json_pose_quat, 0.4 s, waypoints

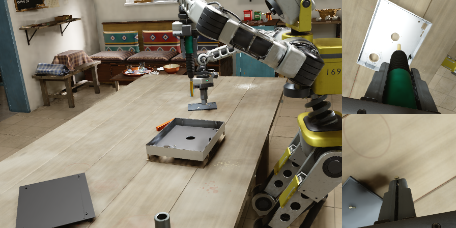R 407 -375 56, -3 22 -98, 47 86 18, 2. L 419 -22 365, 0 0 -100, -100 3 0, 31. Base. Camera 238 1359 647, 18 -92 -34, -98 -16 -7
{"right": {"position": [0.407, -0.375, 0.056], "rotation": [0.041, -0.241, -0.964, -0.102], "gripper": 0.002}, "left": {"position": [0.419, -0.022, 0.365], "rotation": [0.000, 0.696, -0.718, 0.001], "gripper": 0.031}, "base": [0.000, 0.000, 0.000]}

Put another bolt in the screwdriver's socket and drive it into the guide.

{"right": {"position": [0.412, -0.276, 0.082], "rotation": [0.160, -0.352, -0.893, -0.229], "gripper": 0.000}, "left": {"position": [0.419, -0.022, 0.367], "gripper": 0.000}, "base": [0.000, 0.000, -0.001]}
